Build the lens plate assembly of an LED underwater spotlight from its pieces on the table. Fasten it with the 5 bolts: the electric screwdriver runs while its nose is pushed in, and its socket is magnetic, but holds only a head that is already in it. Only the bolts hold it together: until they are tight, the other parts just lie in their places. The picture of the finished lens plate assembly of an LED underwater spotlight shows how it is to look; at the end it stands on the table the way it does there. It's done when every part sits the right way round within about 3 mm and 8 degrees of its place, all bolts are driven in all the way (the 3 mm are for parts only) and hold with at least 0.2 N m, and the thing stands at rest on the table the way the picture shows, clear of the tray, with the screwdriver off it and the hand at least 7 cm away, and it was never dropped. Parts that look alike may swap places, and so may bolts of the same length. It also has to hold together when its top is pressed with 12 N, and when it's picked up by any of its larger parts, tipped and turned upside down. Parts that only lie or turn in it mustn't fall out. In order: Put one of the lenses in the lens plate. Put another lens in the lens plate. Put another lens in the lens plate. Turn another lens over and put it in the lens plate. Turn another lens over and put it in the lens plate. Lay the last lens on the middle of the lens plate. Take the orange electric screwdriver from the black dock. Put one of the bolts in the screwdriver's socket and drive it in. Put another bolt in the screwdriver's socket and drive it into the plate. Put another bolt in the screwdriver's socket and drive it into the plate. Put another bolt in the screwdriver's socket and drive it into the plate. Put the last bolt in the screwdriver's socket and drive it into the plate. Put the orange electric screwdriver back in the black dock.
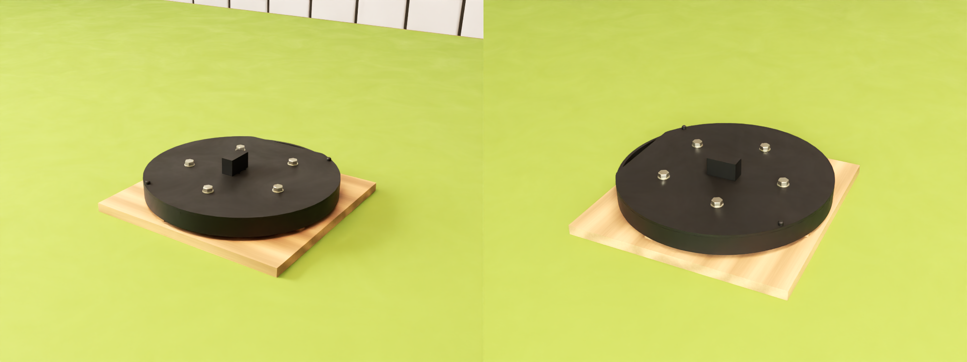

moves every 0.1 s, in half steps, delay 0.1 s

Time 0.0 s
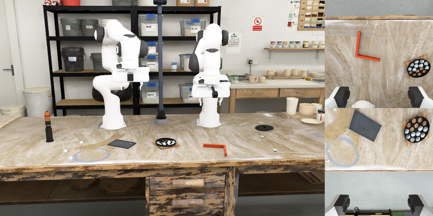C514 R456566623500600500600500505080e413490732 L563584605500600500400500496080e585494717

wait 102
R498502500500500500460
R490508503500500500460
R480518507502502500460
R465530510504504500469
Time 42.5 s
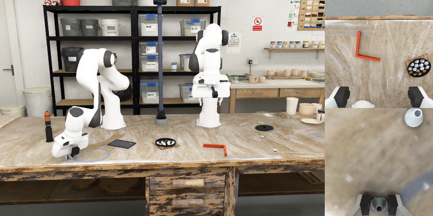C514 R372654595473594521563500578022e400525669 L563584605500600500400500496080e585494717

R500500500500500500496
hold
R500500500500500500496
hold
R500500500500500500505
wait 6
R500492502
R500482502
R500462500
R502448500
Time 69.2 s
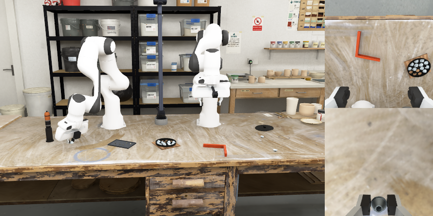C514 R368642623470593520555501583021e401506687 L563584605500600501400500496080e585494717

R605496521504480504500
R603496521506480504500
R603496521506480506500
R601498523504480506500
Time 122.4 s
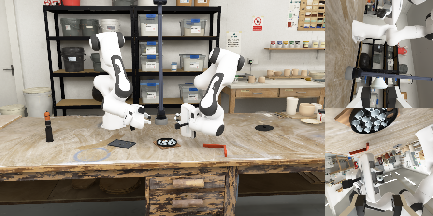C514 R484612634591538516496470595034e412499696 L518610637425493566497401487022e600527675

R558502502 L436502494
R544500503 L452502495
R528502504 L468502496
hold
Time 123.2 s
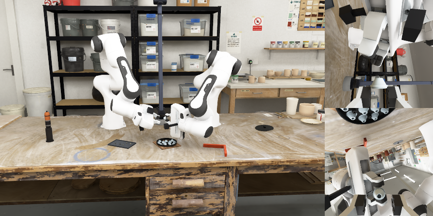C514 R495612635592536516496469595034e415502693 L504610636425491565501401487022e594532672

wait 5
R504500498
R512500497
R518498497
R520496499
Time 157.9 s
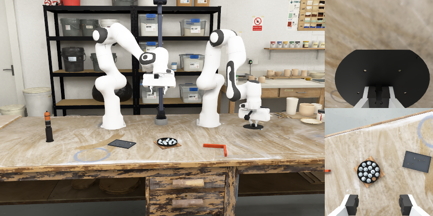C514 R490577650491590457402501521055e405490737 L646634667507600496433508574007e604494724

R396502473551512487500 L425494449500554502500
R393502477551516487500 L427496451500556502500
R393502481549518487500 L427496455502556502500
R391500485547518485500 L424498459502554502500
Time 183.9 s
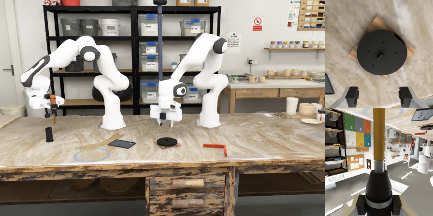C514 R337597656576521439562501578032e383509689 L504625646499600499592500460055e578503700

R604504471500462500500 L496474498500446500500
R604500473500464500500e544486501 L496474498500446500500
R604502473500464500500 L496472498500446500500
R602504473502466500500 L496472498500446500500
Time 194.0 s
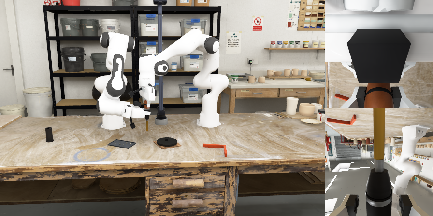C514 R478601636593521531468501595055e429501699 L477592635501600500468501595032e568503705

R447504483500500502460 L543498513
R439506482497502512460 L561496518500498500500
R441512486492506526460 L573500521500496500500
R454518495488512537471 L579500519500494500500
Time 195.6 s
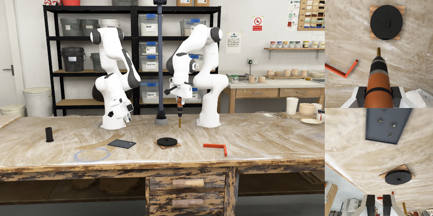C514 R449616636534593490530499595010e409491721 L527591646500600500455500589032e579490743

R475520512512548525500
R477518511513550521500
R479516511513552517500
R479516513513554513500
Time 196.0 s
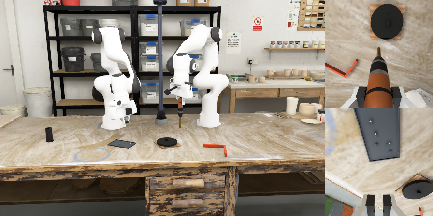C514 R445620638513599490562500579010e411491721 L527591646500600500455500589032e579490742

R479516513513554511500
R481518513512552507500
R483520511510550505500
R485526509508540503500
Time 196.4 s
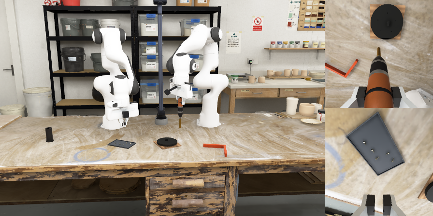C514 R441623641502600497587500549010e412491720 L527591646500600500455500590032e579490742

R490532505506526502500
R494534502502512502500
R498530500
R500520500
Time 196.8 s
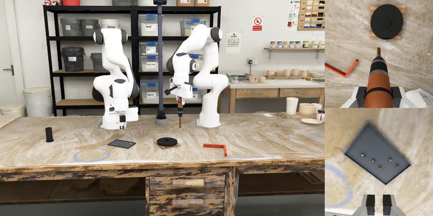C514 R438629642500600501596500529010e416493714 L527591646500600500455500590032e579490742

L500498500
R500500500500500500500
hold
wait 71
R502504500500504500500
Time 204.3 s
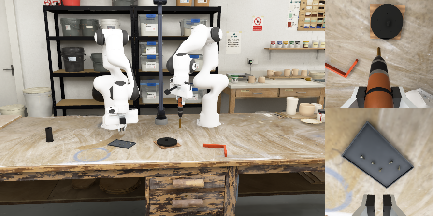C514 R438632642500600500596500529010e418493712 L527591646500600500455500589032e579490742

R504508502500510500500
R506518502500522500500
R508526503500534500500
R510534505500542500500
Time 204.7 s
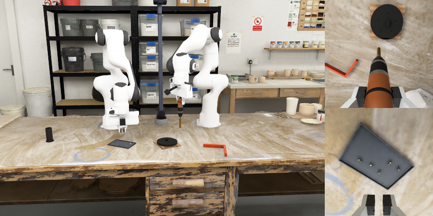C514 R439634642500600500598500518010e419494711 L527591646500600500455500589032e579490742

R512538507500546500500
R512540507500546500500
R512540507498546500500
R510534505498538500500
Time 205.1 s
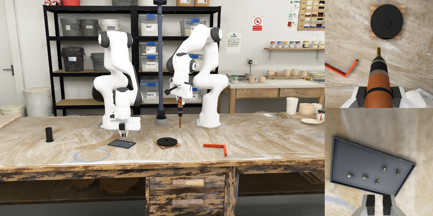C514 R441642643500600501599500485010e425497704 L527591646500600500455500590032e579490742

R508526505500528500500
R504520502500516500500
R502518502
R502512502
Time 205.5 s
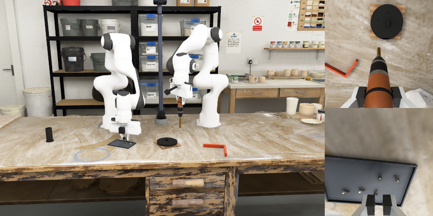C514 R443648644500600500594500467010e430501700 L527591646500600500455500589032e579490742

R500504500
hold
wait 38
R500502500
R500506500
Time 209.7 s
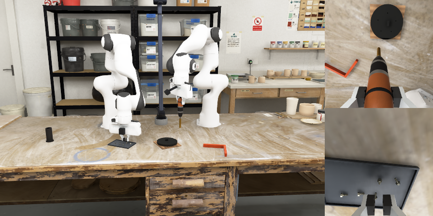C514 R443649644500600500595500467010e431502698 L527591646500600500455500589032e579490742

R502508500
R502510500
R500510500
R500510500
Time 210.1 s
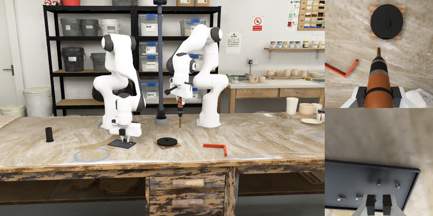C514 R443650644500600500595500467010e431503697 L527591646500600500455500590032e579490742

R500510500
R500510498
R500508498
R502504498
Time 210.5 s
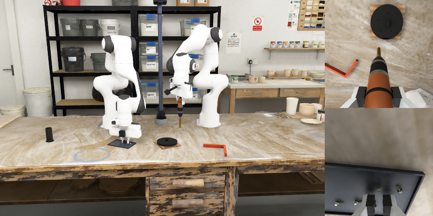C514 R443652644500600500595500467010e432504695 L527591646500600500455500589032e579490742

R500504500
R500504500
R500504500
hold
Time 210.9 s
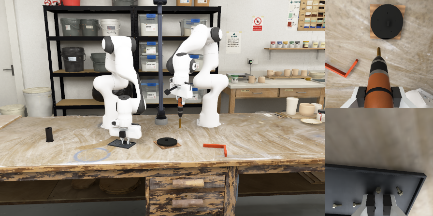C514 R443653644500600500595500467010e432505694 L527591646500600500455500589032e579490742

hold
R500502500
hold
R500504500
R500502498
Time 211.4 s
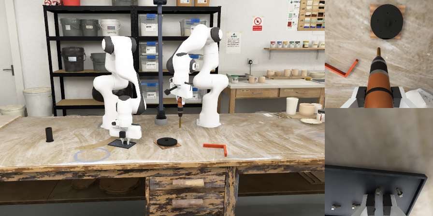C514 R443654644500600500595500467010e432505693 L527591646500600500455500589032e579490742

hold
R500504500
hold
R500500500 L500500500
hold
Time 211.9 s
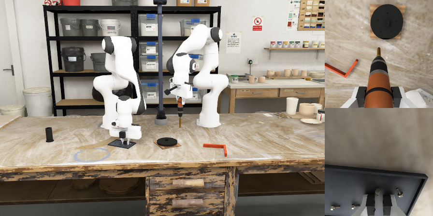C514 R443654644500600500595500467010e432505693 L527591646500600500455500589032e579490742

hold
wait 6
R500500500500500500490
hold
hold
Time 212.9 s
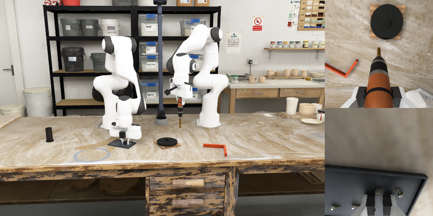C514 R443654644500600500595500467010e432505693 L527591646500600500455500590032e579490742

hold
hold
hold
hold
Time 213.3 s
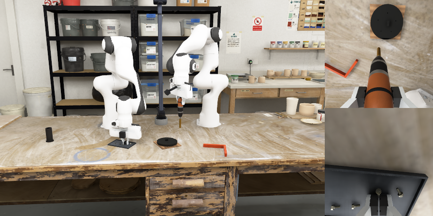C514 R443654644500600500595500467002e432505693 L527591646500600500455500589032e579490742

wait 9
R500498502
R500490502
R500478502500502500500
R502460498
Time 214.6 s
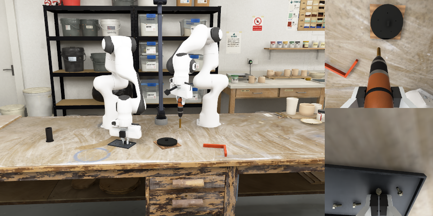C514 R443653644500600500595500467002e432505694 L527591646500600500455500589032e579490742

R506450496504506498500
R518454493512518495500
R529466492521530489500
R537480490527536486500
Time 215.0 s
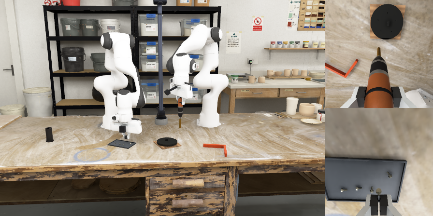C514 R446644643503600505591499459002e429500701 L527591646500600500455500589032e579490742

R539488490531538482500
R541494491533538478500
R541494489532538474500 L498498500
R541494489532536470500 L490500499
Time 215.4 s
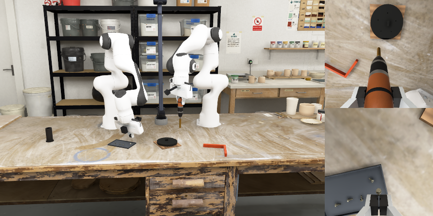C514 R454641641520595523576500435002e428500700 L527591646500600500455500590032e579490742

R539492488530532466500 L476500496
R537492488530530464500 L456502493
R539494488529530462500 L441504488
R541494487529528458500 L429504487
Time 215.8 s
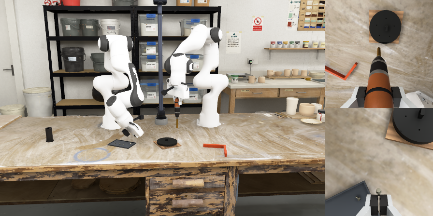C514 R462640639547581535560500420002e426503693 L520592645501600500455500589032e578491739

R541492487527526456500 L425504485
R539492486525524456500 L423504487
R537492486523522453500 L427506487
R539492488521522451500 L429504489
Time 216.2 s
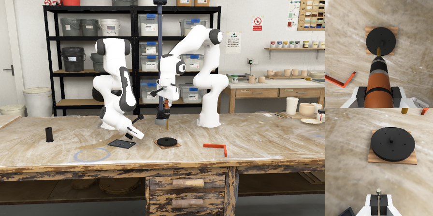C514 R470638636574556537545500411002e424509685 L505593642501600500455500589032e576492727

R541494491519520453500 L439504490
R548500499514514463500 L456502491
R552506505510508475500 L474502494
R553508513505504486500 L490500497
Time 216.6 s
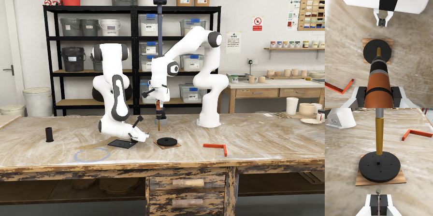C514 R479637635590529533534500406002e421516676 L494594641501600500455500589032e574496717

R545510515
R535508514 L500498500
R521506511
R510502505
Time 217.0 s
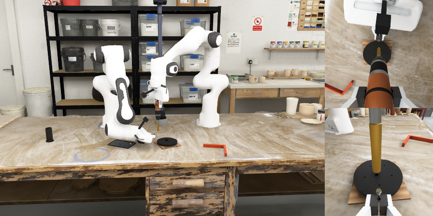C514 R488639638591524532533500406002e424519674 L493594640500600500455500589032e573496716

hold
R500500500
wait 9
L498498500
L490500495
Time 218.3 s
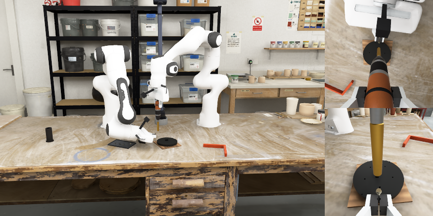C514 R488639638591525532533500406002e424519674 L493594640500600500455500589032e573496716

L484504493
L479508491
L479508491
L486508495
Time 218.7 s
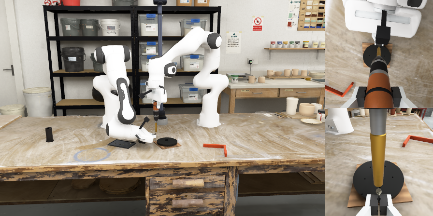C514 R488639638591525532533500406002e424519674 L490595639501600500455500589032e572497713

L496506498
L500506500
L502506500
hold
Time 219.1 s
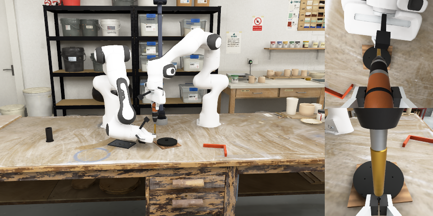C514 R488639638591525532533500406002e424519674 L488597638500600500455500590032e572498711

L502502500
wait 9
L502502500
L504502500500498500500
L504504502500488500500
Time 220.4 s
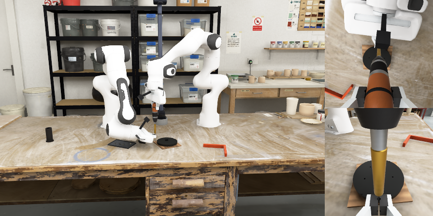C514 R489639638591525532533500406002e424519674 L489597638500600500455500589032e572498711

L502504502500472498500
L500504502500452498500
L500504502500434498500
L500504502500424500500
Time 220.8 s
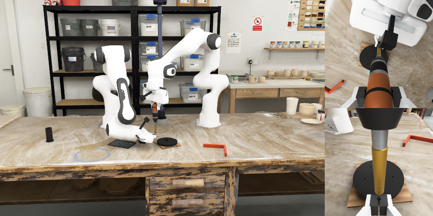C514 R488639638591525532533500406001e424519674 L489597639500600500434500575032e572498712

L500504502500422500500
L500504500500422500500
L500502500500422500500
L500502500500424500500
